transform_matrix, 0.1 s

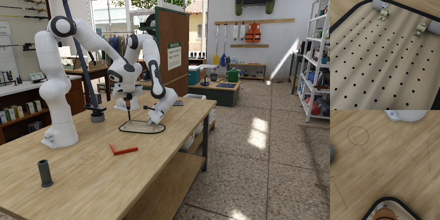R 250 46 186, -39 40 -83, 69 72 3, 33. L 405 59 25, -53 -47 -71, -65 76 -2, 1. Camera 1134 -1221 605, -40 86 -32, 91 42 -2
right matrix: -0.613 0.690 -0.385 0.250 0.563 0.723 0.400 0.046 0.554 0.028 -0.832 0.186; gripper: 0.033
left matrix: -0.547 -0.647 -0.531 0.405 -0.446 0.763 -0.469 0.059 0.708 -0.019 -0.706 0.025; gripper: 0.001

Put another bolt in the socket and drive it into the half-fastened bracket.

right matrix: -0.615 0.690 -0.381 0.249 0.562 0.723 0.402 0.045 0.553 0.034 -0.833 0.182; gripper: 0.023
left matrix: -0.529 -0.647 -0.550 0.404 -0.449 0.763 -0.466 0.059 0.720 0.000 -0.694 0.020; gripper: 0.005
